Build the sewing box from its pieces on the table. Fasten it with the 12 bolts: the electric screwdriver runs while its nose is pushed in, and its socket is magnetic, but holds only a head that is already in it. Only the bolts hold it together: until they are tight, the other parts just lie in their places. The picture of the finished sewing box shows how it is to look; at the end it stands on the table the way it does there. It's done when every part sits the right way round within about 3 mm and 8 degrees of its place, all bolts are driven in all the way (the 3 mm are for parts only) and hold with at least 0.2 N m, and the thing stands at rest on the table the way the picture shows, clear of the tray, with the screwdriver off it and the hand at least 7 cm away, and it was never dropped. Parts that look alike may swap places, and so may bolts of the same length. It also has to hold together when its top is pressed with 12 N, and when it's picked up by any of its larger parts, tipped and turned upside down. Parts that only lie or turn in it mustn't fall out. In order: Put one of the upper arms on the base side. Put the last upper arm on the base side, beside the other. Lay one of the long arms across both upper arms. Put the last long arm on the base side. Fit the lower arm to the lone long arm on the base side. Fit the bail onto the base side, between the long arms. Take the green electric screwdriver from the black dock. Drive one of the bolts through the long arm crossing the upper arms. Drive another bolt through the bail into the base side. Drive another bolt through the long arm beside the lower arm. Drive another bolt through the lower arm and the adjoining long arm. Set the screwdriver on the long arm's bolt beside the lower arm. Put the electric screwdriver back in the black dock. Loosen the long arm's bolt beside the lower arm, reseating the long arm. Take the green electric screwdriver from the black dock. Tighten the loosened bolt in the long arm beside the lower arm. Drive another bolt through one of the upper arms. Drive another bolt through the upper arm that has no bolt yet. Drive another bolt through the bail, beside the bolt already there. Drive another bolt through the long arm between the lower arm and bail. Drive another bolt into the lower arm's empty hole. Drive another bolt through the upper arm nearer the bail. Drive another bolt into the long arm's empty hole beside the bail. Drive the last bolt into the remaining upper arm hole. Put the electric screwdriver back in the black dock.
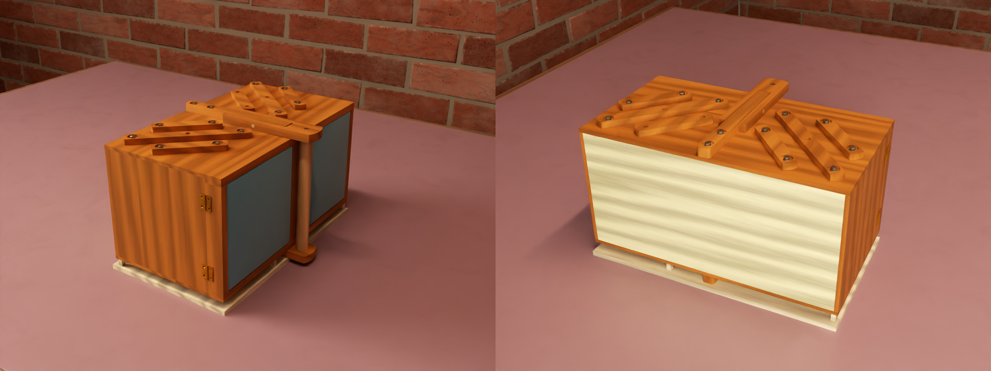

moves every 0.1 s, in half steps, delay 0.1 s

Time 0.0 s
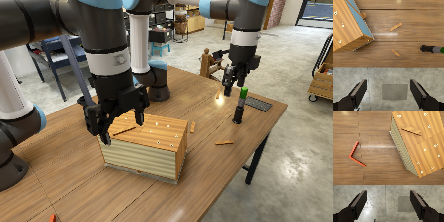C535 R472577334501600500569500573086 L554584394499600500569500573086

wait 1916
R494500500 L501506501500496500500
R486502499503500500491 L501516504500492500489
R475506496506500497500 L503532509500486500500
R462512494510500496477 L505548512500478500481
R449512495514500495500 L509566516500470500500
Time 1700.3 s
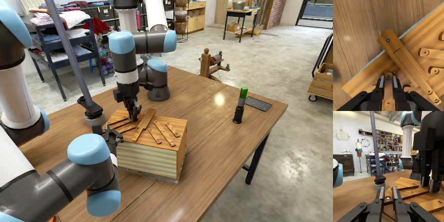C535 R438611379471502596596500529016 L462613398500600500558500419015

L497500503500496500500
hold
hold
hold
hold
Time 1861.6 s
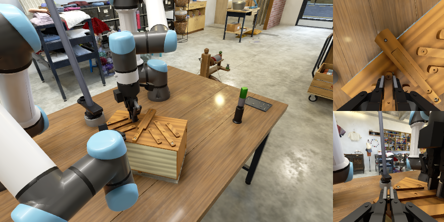C535 R438612379458503590591500543005 L463613397500600500555500417015

hold
hold
hold
hold
hold
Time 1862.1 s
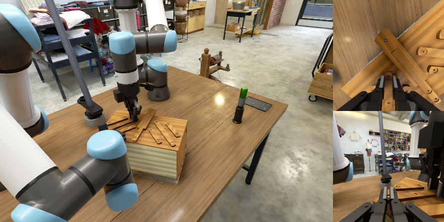C535 R438612379458503590591500543005 L463613397500600500555500417015

R500504500501502501500
R500502500501504501514
R500502500501502501508
hold
hold
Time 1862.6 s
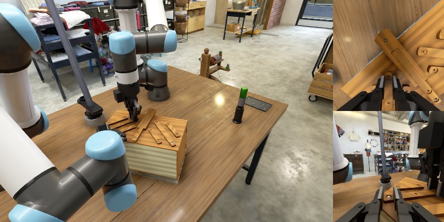C535 R439612379459503591591500541018 L463613397500600500555500417015

hold
hold
hold
hold
R499502501500504500500
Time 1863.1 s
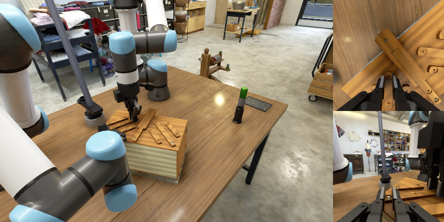C535 R439612379458503591591500542014 L463613397500600500555500417015

R499500501500510500500
R499498501501516501500
R500498500501526501500
R499498499500532500500
R499498499499534499500
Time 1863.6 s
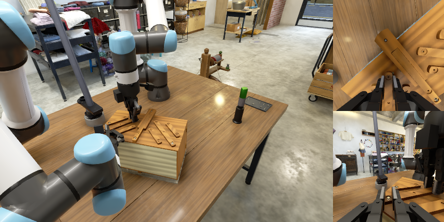C535 R438611379470502595595500530014 L463613397500600500555500417015

R499498499499534499500
R499500499500534500500
R500502500500534500500
R500502500499534501500
R497500500499534501500
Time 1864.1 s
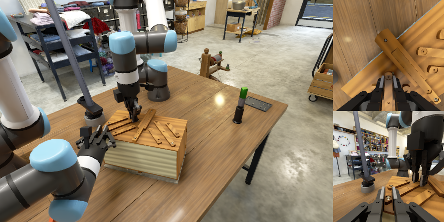C535 R438612379505502600600500495014 L463613397500600500555500417015

R499500501499534499500
R499498501499534499500
R497498500499534501500
R497498500499534501500
R499500501500534500500
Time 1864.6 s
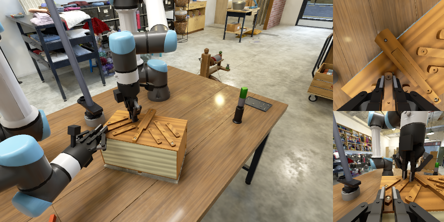C535 R437611379537502593593500463014 L463613397500600500555500417015

R499500501500532500500
R499500501500526500500
R500502500499518501500
R500502500499510501500
hold
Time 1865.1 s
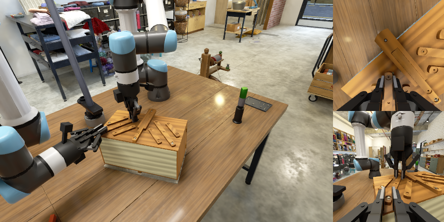C535 R437612379557502582582500443014 L463613397500600500555500417015

hold
hold
R500500500500500500486
hold
hold
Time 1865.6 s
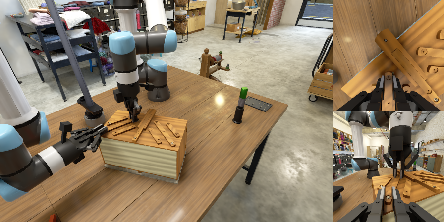C535 R437612379559502581581500441007 L463613397500600500555500417015

hold
hold
hold
hold
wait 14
R500502500499498499500
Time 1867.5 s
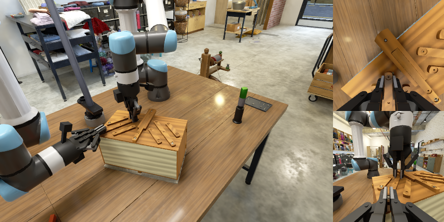C535 R437612379559502581581500441005 L463613397500600500555500417015

R500502500499494499500
R501504499500490500500
R501504499500484500500
R500504500500478500500
R501504501499474501500
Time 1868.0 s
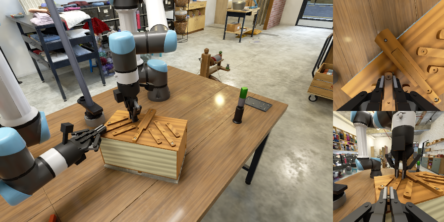C535 R437612379550502587587499450005 L463613397500600500555500417015

R501504501499472501500
R501504501500470500500
R501504501500470500500
R501504501500472500500
R501504501500472500500
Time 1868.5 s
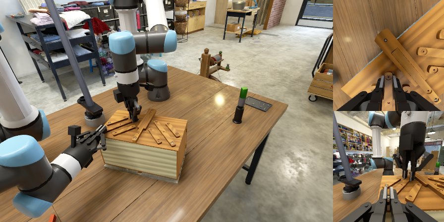C535 R438612379524503597597500476005 L463613397500600500555500417015

R501504501500472500500
R501504501500472500500
R500504503500472500500
R500504503500472500500
R500504503500470500500
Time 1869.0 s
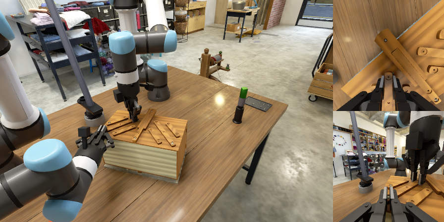C535 R438612379500502600600500500005 L463613397500600500555500417015

R501504501500470500500
R501504501500472500500
R500504503500472500500
R500504503500472500500
R500504503500474500500
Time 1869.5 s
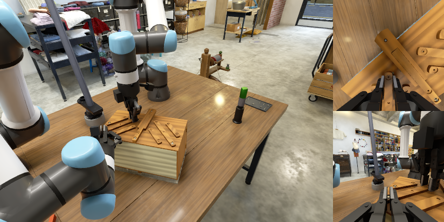C535 R438612379470502595595500530005 L463613397500600500555500417015

R500504503500480500500
R500504503499486499500
R499504501500492500500
hold
hold
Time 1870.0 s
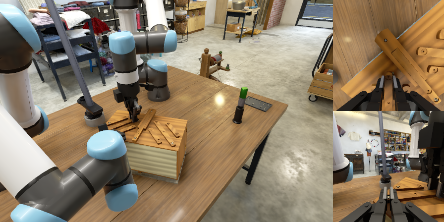C535 R439612379457503590590500543005 L463613397500600500555500417015

hold
hold
hold
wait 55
R500502503500502500514
R500502503500504500508
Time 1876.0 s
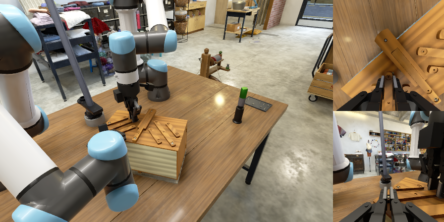C535 R438612379458503591591499542016 L463613397500600500555500417015

hold
hold
hold
hold
hold
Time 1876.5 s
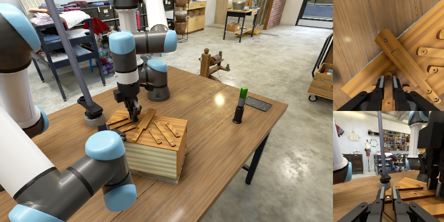C535 R439612379459503591591499541014 L463613397500600500555500417015

R500500500
R500498500
R500494500
R500492500
R500494500
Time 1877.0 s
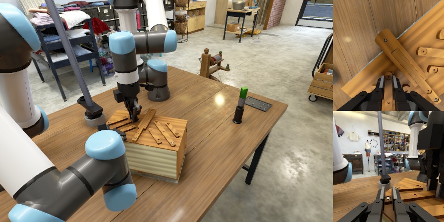C535 R439611379459503591591499541014 L463613397500600500555500417015

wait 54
L500500500
L500500500500498500500
L499500501
L499498501501498499500
hold
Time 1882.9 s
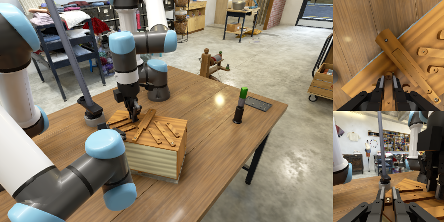C535 R439610379459503591591499541014 L463613397500600500556500417015

L500498500501500499500
hold
hold
L500498500500500497500
hold
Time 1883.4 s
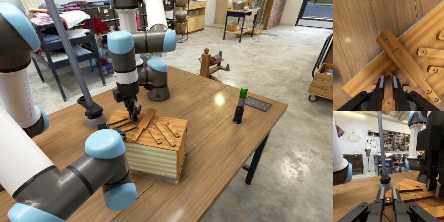C535 R439610379459503591591499541014 L463612397502600501556500417015

hold
hold
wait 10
L501500499500502500500
hold
L501500499500502500500
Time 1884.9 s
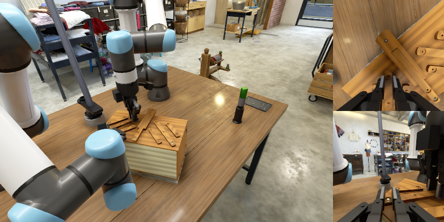C535 R439610379459503591591499541014 L463612397502600501555500417015

L503500497500502500500
L503500497500502500500
L503500497500502500500
L501500499500502500500
L501500499500502500500
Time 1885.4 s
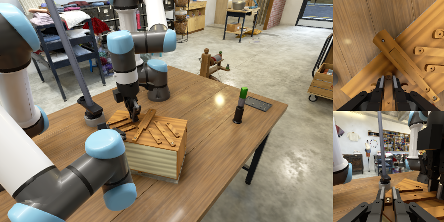C535 R439610379459503591591499541014 L463612396502600501553500415015

L501500499500502500500
hold
hold
hold
hold
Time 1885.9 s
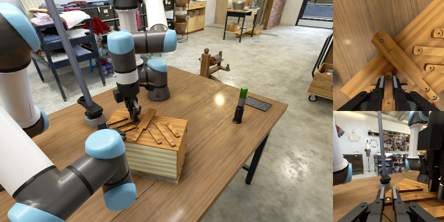C535 R439610379459503591591499541014 L464612396502600501553500415015

hold
hold
hold
hold
hold
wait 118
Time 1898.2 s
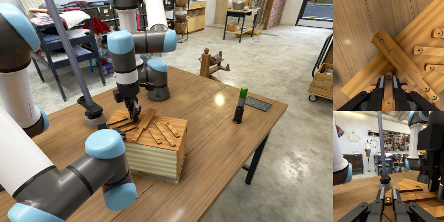C535 R439610379459503591591499541014 L464612396502600501553500415015

hold
hold
hold
hold
hold
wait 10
